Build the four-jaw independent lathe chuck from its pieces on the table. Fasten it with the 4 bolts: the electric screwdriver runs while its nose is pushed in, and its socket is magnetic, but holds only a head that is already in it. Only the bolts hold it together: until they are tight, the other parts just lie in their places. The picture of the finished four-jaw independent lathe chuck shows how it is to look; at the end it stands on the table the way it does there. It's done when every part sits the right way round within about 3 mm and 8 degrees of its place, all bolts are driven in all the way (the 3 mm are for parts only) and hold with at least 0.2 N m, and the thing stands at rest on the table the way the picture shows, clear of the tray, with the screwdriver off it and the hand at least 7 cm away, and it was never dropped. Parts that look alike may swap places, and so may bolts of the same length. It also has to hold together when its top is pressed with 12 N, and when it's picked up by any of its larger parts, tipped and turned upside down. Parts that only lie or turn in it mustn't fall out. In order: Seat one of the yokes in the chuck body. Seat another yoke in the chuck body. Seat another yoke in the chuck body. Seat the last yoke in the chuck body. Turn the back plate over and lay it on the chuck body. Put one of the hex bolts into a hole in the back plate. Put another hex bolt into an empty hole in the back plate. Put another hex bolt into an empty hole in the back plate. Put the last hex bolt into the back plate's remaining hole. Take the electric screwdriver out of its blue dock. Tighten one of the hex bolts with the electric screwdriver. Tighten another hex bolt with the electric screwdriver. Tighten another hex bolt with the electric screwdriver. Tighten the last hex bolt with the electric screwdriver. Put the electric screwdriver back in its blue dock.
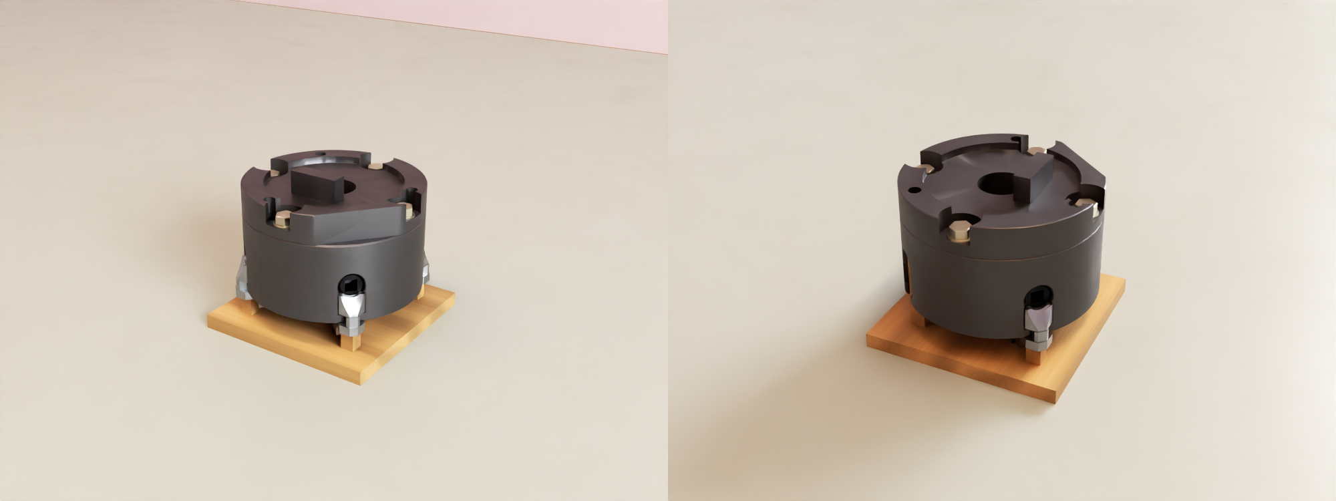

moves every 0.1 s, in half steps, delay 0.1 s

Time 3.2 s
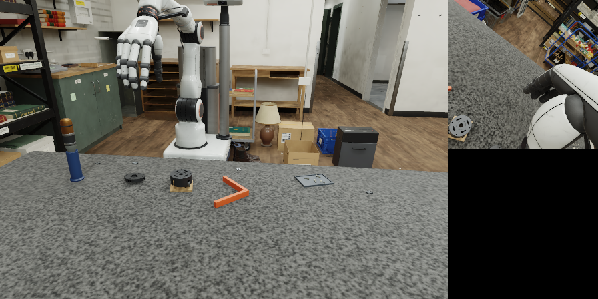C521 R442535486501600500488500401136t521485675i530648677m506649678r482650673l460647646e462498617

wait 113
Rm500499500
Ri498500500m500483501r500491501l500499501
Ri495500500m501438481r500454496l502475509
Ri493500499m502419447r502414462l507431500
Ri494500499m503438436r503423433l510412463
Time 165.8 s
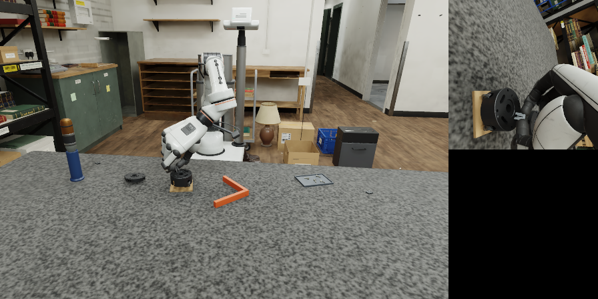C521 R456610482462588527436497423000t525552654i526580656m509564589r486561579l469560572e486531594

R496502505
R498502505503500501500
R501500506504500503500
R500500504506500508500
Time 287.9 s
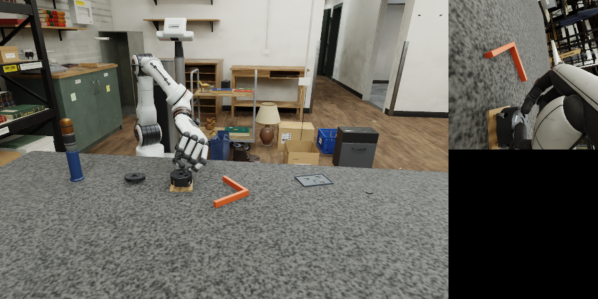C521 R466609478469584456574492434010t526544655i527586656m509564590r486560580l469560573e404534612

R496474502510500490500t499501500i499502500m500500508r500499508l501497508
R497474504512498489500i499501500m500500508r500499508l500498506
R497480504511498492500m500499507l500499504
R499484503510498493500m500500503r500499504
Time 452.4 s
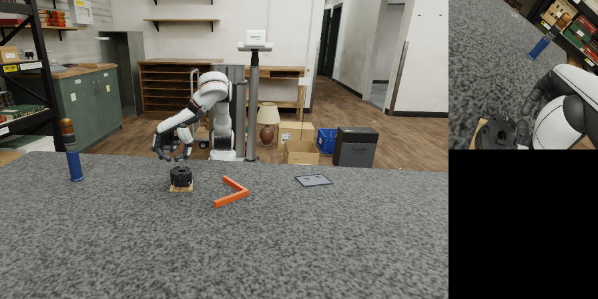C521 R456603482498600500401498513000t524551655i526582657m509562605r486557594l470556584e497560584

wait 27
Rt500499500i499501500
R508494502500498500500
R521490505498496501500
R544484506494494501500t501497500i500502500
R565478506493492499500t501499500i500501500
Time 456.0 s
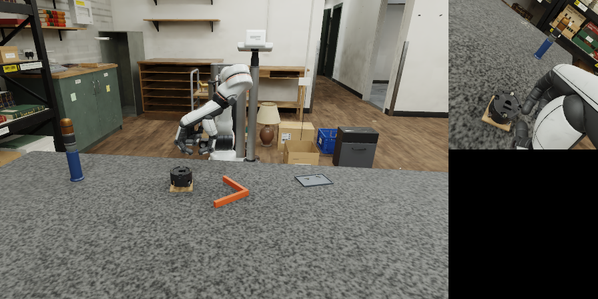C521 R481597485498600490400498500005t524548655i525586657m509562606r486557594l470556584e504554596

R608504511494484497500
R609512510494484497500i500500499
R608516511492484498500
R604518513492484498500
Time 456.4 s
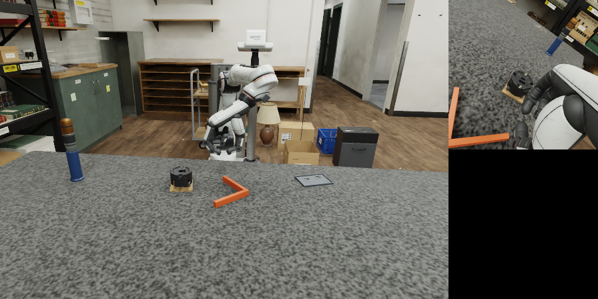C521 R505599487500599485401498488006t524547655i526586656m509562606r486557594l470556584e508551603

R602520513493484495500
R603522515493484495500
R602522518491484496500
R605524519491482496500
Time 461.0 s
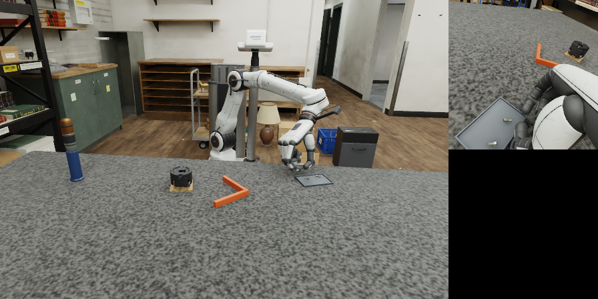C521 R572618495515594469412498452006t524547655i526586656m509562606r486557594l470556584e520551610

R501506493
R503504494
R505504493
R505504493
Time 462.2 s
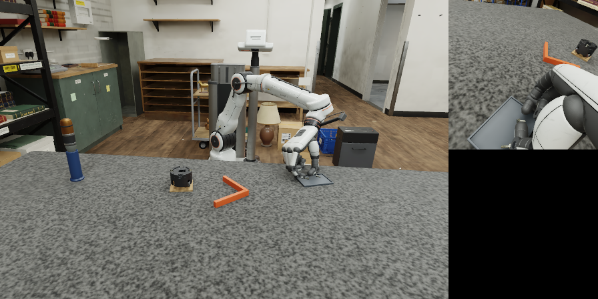C521 R575623490515594469412498452006t524547655i526586656m509562606r486557594l470556584e524554606

R499504503
R498506501
R498498501
hold
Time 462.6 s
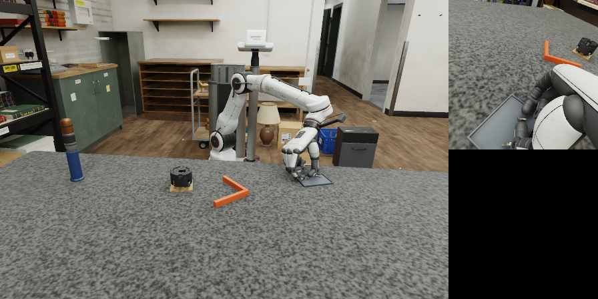C521 R575624490515594468412498452005t524547654i526586656m509562606r486557594l470556584e523554606

hold
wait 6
Rt500502500i499499500
R496498500500498500500t500505500i500496500
hold
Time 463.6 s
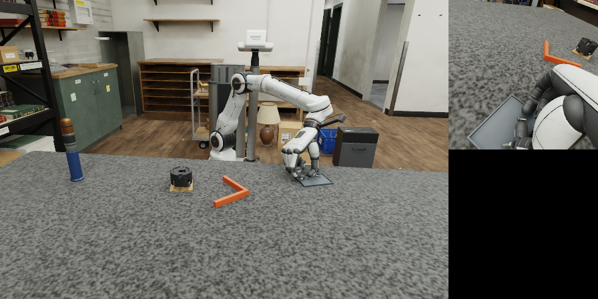C521 R575624490515594469412498452004t524548655i525586656m509562606r486557594l470556584e524554606

R496498502t500504500i500495500
Rt500503500i500495500
Ri501495500
R498498501t500503500i501495500
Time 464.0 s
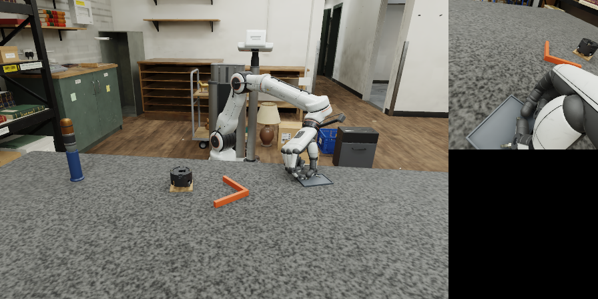C521 R574624490515594469413498451000t524553655i526580657m509562605r486557594l470556584e523553606

Rt500504500i501495500
Rt500504500i500495500
Rt500500499i500499500
Rt500502498i500497498m500500498r500500498l500500499
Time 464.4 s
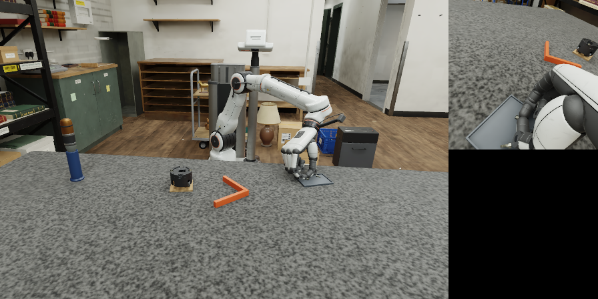C521 R574624490515594469413498451000t524557655i526575657m509562605r486557594l470556584e523553606

Rt501503498i501496498m500499495r500500496l500500496
Rr500500496l501500496
R498496501m500500495r500500496l501501496
R498492501t500503499m500500495r500500496l501501497
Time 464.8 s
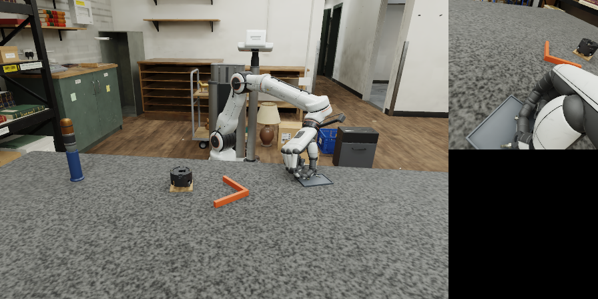C521 R574624490515594469413498451000t525556654i527574657m509561600r486557589l470556580e523553606

R497488504r500501496l500501497
R497484506m500501496r500501497l500501497
R494482510r500501497
R491482514r500502498
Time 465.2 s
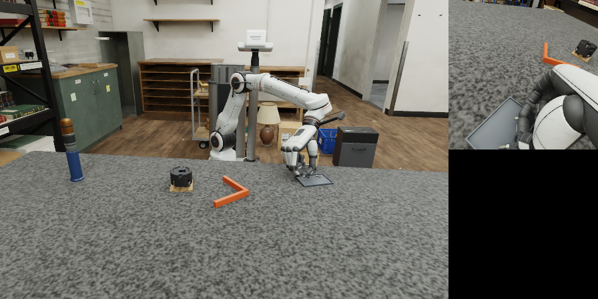C521 R574621491515594469413498451000t524556654i527574657m509562595r486558585l470558576e522553607

R488482520
R486482521501500502500
R486484521
R489488517
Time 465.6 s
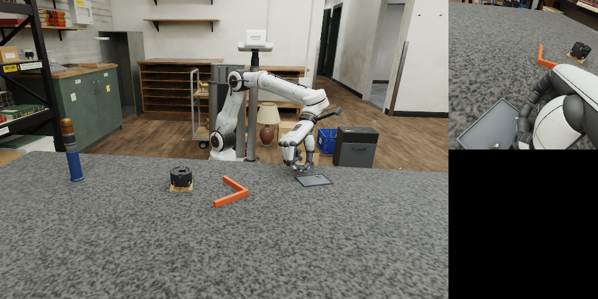C521 R572618494515594469413497451000t524556654i527574657m509562594r486559584l470558576e520551610

R493490513
R496492509
R497496506
hold
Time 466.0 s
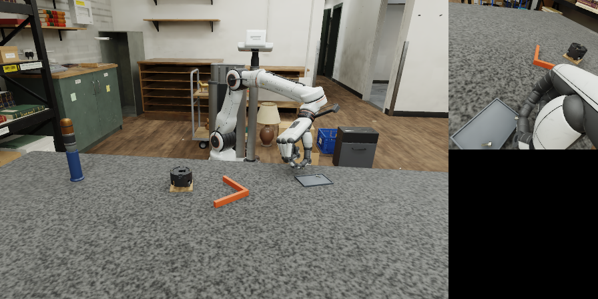C521 R570616497515594469413497451000t524556654i527574657m509562594r486559584l470558576e518550612

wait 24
R496498500
R483494498502496499500
R468488495506490499500
R447480490509486500500
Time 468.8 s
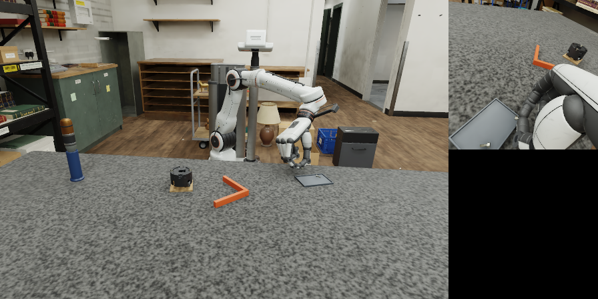C521 R569616497515594470413498450000t524556654i527574657m509562594r486559584l470558576e517550613

R431474485511482499500
R413468485512476498500
R403464488512472498500
R400466487511472499500
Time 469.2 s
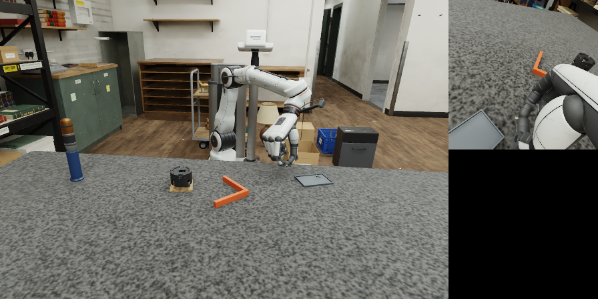C521 R552610493520596482423504436000t524556654i527574657m509562594r486559584l470558576e507547619

R407470486508474498500
R407472486506476499500
R408472488504478498500
R410474489501478497500
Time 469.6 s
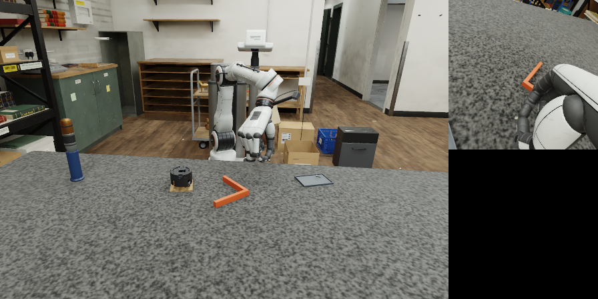C521 R532604490524597493437510423000t524556654i527574657m509562594r486559584l470558576e502547622

R413478490499478498500
R413482490496480497500
R412484492495480496500
R415486498495480496500
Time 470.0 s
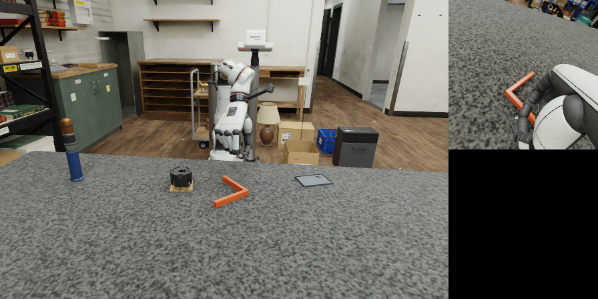C521 R514600487527596497452511413000t524556654i527574657m509562594r486559584l470558576e500546624

R417488501494482497500
R416492499492484498500
R412496497491484496500
R410500498491484496500
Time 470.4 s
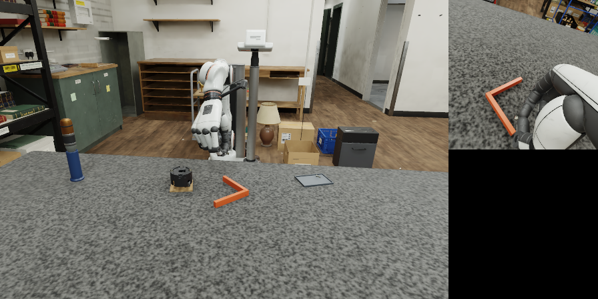C521 R496598486531595497465509407000t524556654i527574657m509562594r486559584l470558576e498547623

R412502501491486496500
R411512500490488494500
R411522495488488495500
R420524490488488495500
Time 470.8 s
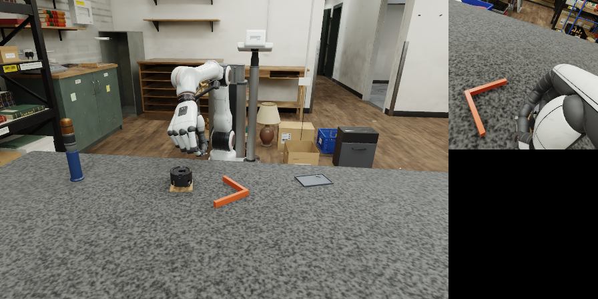C521 R476600485535594495476503403000t524556654i527574657m509562594r486559584l470558576e494547619

R437518493491492496500
R455512497494496497500
R471506502495498498500
R488502502
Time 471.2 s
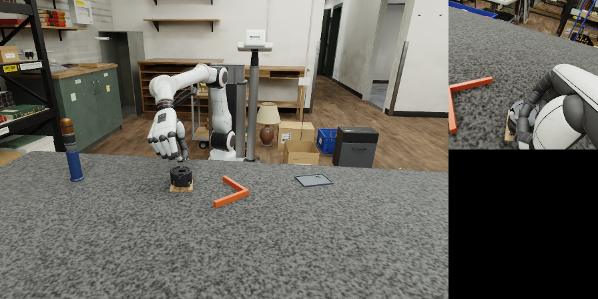C521 R464603483539592491482498402000t524556654i527574657m509562594r486559584l470558576e490548614

hold
R501500502
hold
hold
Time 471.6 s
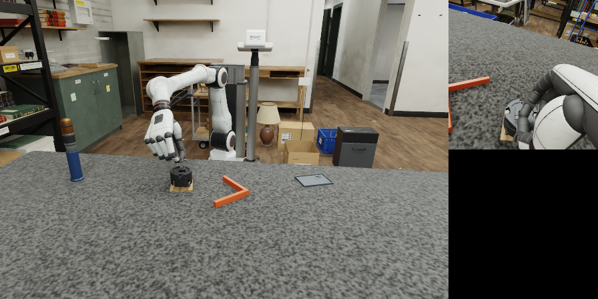C521 R463604483538592490482497402000t524556654i527574657m509562594r486559584l470558576e490548615

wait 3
R501500502
R500504500500498500500
R498508501
R496510502
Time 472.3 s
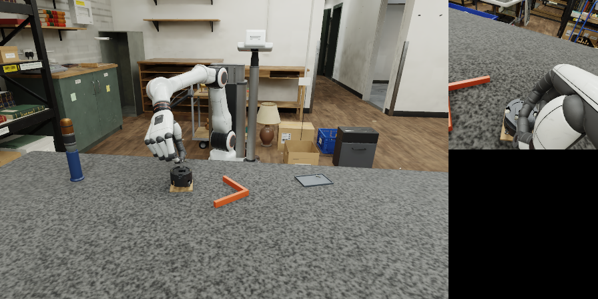C521 R463605483538592491483497401000t524556654i527574657m509562594r486559584l470558576e489548614

R499508503
R500508504
R500508504500498500500
R499508503
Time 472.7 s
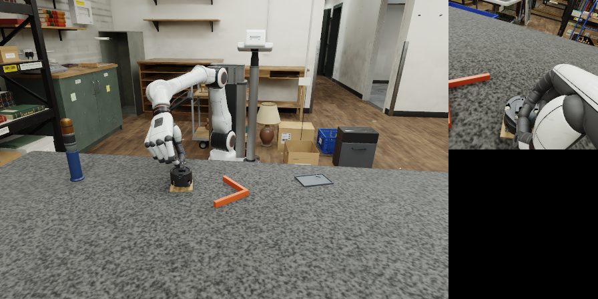C521 R463607484539592491484497401000t524556654i527574657m509562594r486559584l470558576e489548614

R499508503
R501506502
R501504502
R501504502
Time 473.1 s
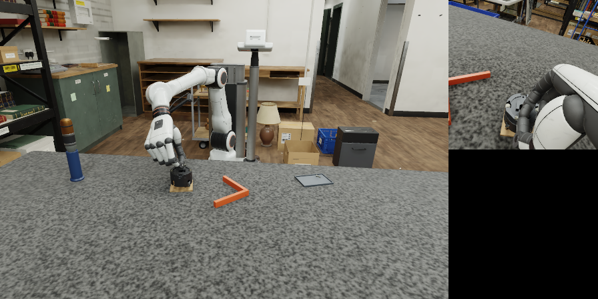C521 R463609484539592491484498401000t524556654i527574657m509562594r486559584l470558576e489549614

hold
R500502500
R498504501
R498504501
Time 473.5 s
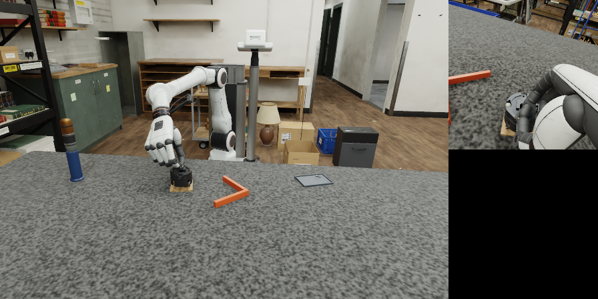C521 R463610484539592491484498401000t524557654i527574656m509562594r486560584l470558576e489549614

R501498502
hold
R500498500
hold
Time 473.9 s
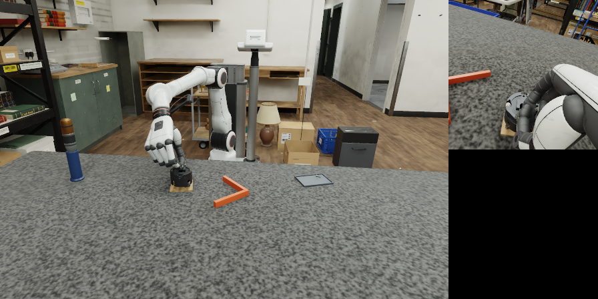C521 R463610484539592491484498401000t524557654i527574656m509562594r486560584l470558576e489549614

hold
hold
hold
hold
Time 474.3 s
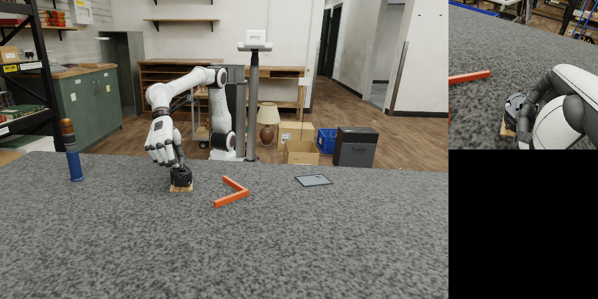C521 R463610483539592491484498401000t524557654i527574656m509562594r486560584l470558576e489549614

Ri500498499
Rt500502499i500499499
Rt500501500i500499500
Rt500499500i500501500
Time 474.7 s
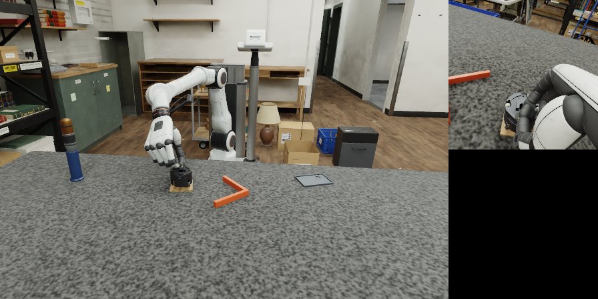C521 R463610484539592491484498401000t524557654i527574656m509562594r486560584l470558576e489549614

Rt500498500i500502500
Rt500497500i500503500
Ri499505500m500500502r500499502l500499502
Rm500500503
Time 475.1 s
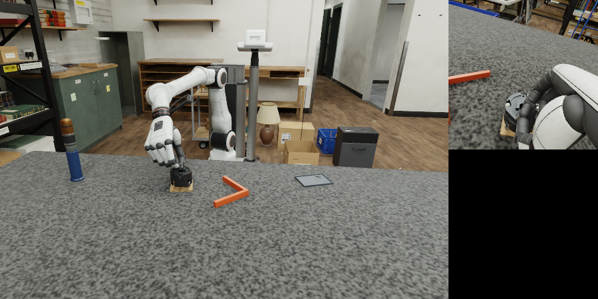C521 R463610483539592491484498401000t524555654i527576656m509562594r486560584l470558576e489549614

Rr500499502l500499502
Rt500497500i500503500r500500501l500500501
Ri500502500r500500501
hold
